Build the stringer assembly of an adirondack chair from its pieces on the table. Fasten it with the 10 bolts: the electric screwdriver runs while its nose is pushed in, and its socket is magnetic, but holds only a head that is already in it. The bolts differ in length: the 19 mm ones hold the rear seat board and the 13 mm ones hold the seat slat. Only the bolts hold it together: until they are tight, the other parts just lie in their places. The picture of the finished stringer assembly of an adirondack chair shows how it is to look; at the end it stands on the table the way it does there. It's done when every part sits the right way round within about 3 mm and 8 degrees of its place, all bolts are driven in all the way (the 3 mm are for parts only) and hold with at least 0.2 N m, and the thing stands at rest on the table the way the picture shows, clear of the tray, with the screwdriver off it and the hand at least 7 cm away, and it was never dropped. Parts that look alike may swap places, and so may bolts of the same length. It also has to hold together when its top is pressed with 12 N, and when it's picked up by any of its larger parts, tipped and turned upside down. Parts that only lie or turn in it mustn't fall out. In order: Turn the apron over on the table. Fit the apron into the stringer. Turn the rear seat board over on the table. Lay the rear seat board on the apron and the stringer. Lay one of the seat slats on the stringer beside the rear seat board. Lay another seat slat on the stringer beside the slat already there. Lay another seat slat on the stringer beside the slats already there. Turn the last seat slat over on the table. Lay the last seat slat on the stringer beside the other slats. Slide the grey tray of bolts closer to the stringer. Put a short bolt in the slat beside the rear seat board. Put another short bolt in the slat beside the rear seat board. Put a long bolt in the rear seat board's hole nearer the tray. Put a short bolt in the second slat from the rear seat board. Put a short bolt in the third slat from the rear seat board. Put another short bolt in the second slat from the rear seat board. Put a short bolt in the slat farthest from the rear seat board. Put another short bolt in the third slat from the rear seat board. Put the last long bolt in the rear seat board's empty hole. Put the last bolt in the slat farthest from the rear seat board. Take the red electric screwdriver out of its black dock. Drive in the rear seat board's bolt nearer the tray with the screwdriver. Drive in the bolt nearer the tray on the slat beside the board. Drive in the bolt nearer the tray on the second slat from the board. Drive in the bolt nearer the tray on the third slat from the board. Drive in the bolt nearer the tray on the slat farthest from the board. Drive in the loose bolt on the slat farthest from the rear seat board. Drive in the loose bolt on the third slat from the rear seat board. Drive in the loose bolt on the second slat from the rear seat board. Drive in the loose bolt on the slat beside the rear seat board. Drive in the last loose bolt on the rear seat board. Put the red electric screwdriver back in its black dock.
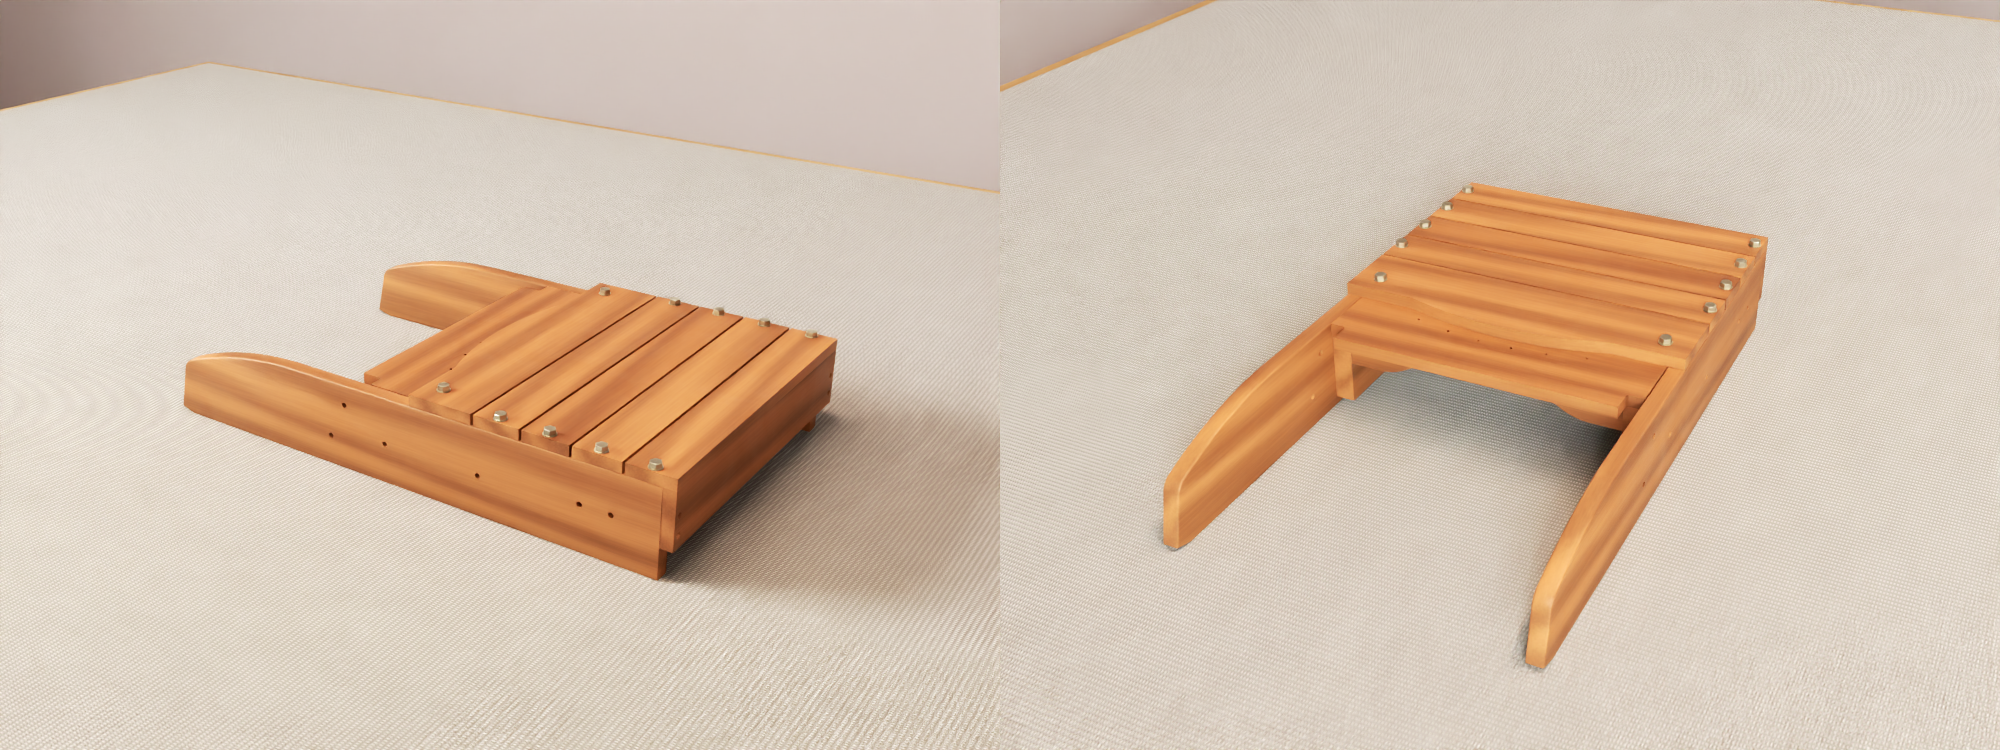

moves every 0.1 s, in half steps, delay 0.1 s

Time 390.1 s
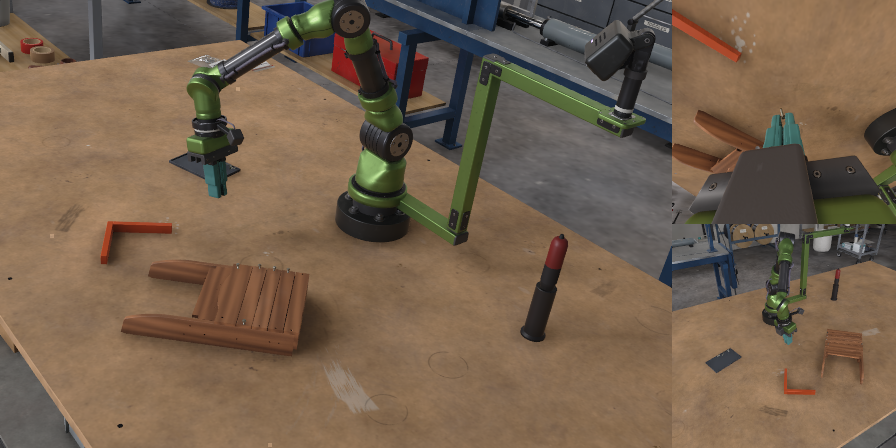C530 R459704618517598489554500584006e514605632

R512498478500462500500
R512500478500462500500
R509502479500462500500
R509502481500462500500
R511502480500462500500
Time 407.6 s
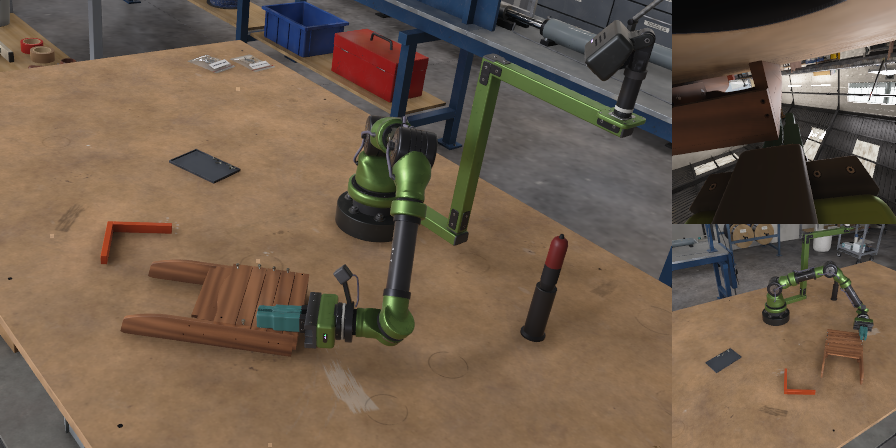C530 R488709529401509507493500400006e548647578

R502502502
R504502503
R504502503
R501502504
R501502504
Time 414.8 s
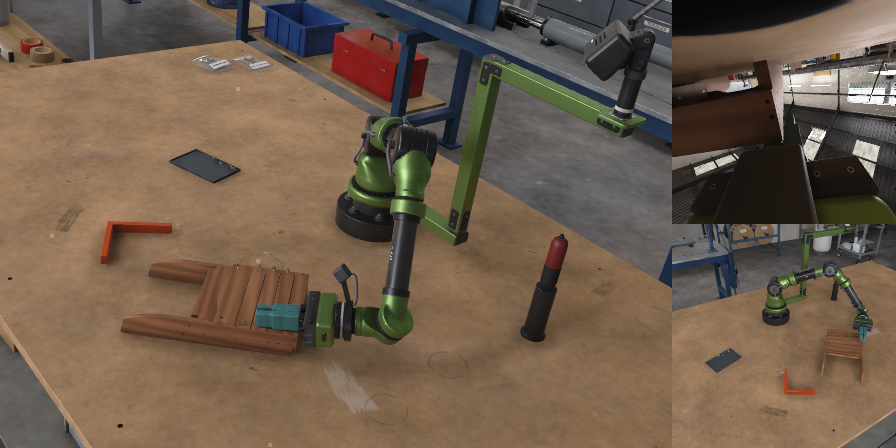C530 R487710530401510507493500400006e548647579

R500502500
hold
hold
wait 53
R500500500500500500515
R500500500500500500505
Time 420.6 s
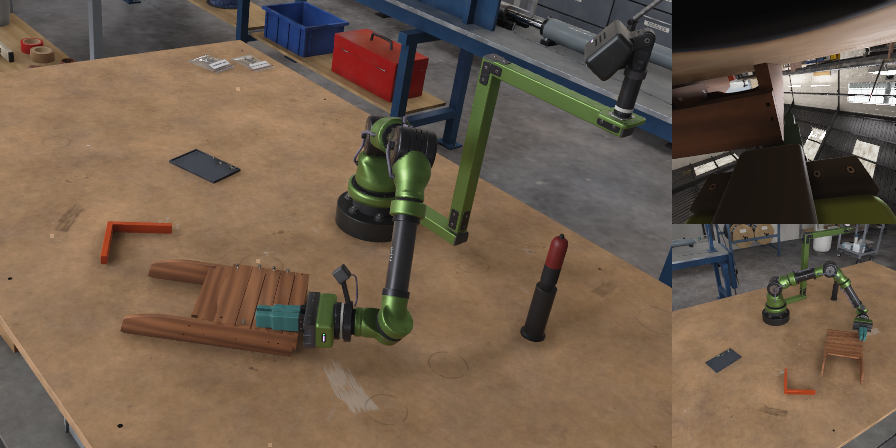C530 R487710530401510507493500400006e548647579

hold
R500502500
hold
hold
hold
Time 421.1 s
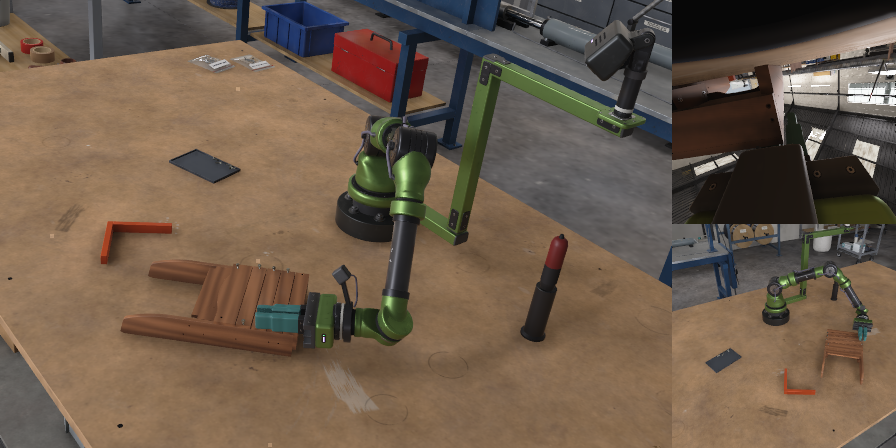C530 R487710530401510507493500400011e548647578

R500502500
hold
hold
R498496500
R500476500
R500450500e495464515
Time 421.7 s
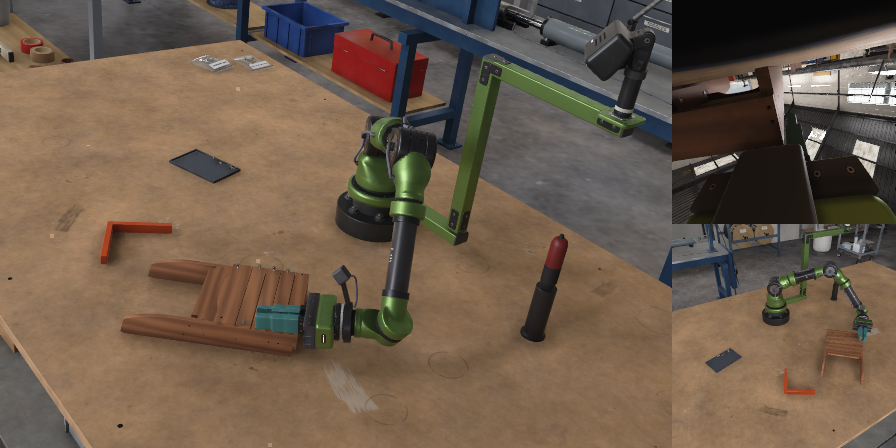C530 R487710530401510507493500400011e548646579

R502434500
R500430502
R502432502e498456524
R504434503e488458524
R502436500
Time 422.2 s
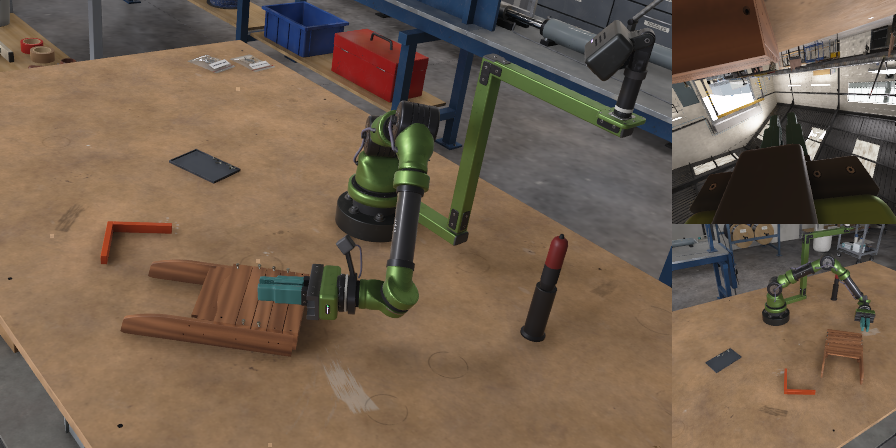C530 R488692530401510506494500400011e547634585

R500442498
R500464498
hold
hold
R500500500
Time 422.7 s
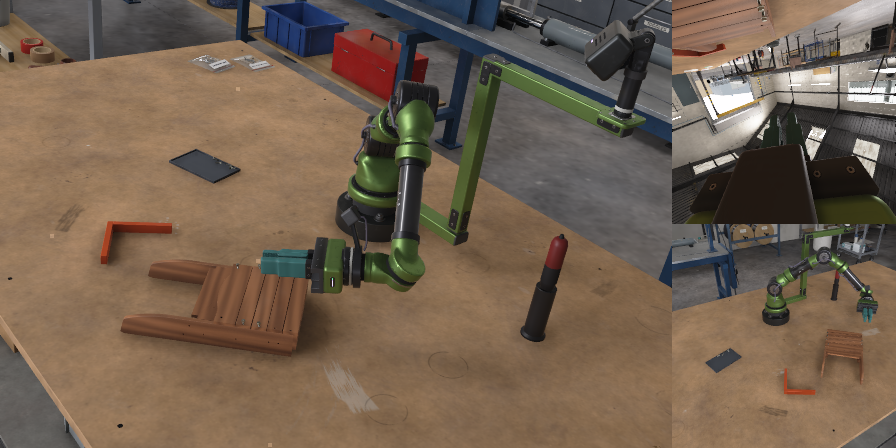C530 R488682530401510507493500400011e547629588

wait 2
R497502504
R486504510498504498500
R471508520499510494500
R455512531497516491500
R442518543496520489500
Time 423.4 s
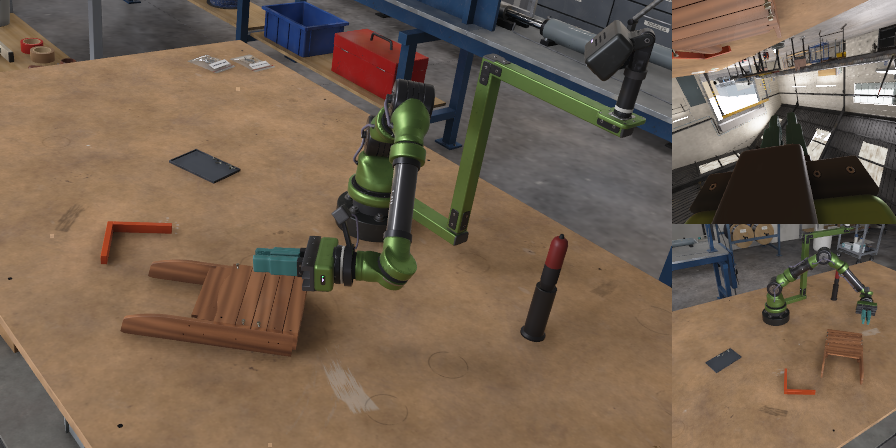C530 R480684535402515515485499401011e543629588

R430522556494524487500
R422526571494530487500
R416530584492534485500
R414534598489540482500
R413536612485544481500
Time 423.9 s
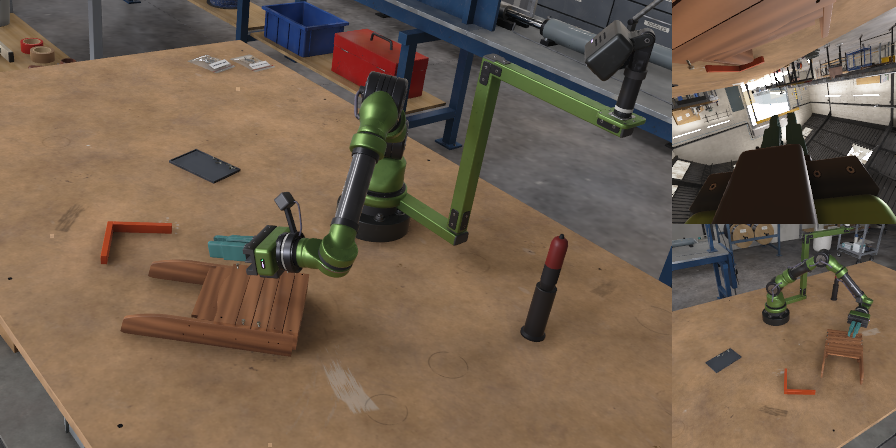C530 R460691555413529539458496409011e529628591

R415538624481548481500e437490528
R422540633479552480500
R433542641475554482500
R444544649472558483500
R454544651470562487500e435490552
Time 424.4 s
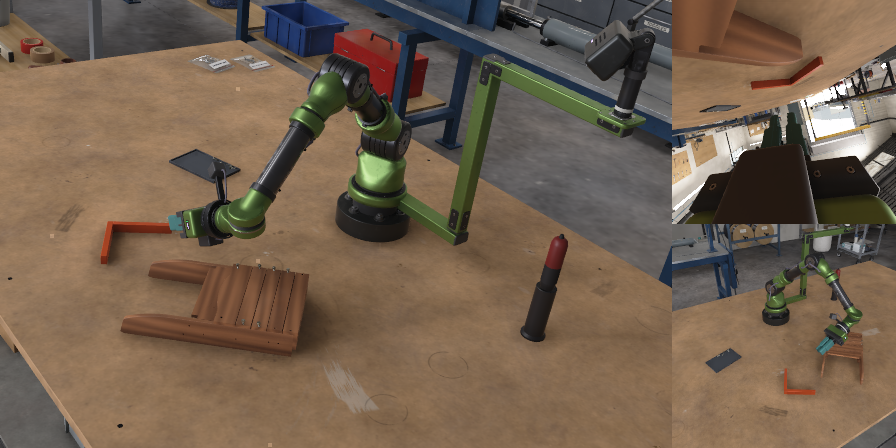C530 R441703592447553566419490443011e510625601

R466542650467566491500
R478540648465568492500
R487538644464568496500
R494534637465570503500
R502532630465572505500e464490575
